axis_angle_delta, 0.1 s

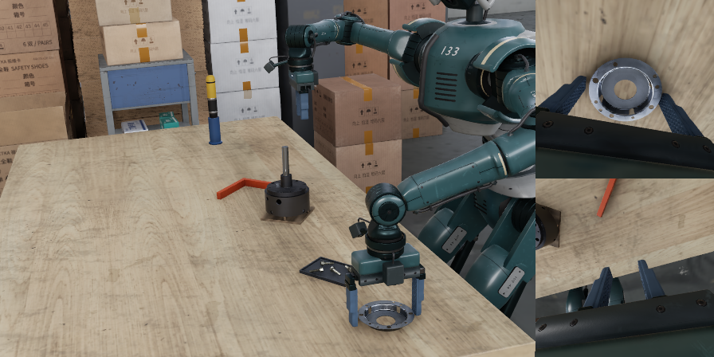R 370 -303 203, 0 0 -100, -7 -100 0, 40. L 453 472 17, 0 0 -100, -100 0 0, 110. Base. Camera 886 1498 660, -21 -92 -32, -97 24 -6

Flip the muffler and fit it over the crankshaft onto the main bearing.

right position: 0.0 0.0 0.0; rotation: 0.56 -0.82 0.12 0.1
left gripper: 8.3
base: 0.0 0.0 0.0
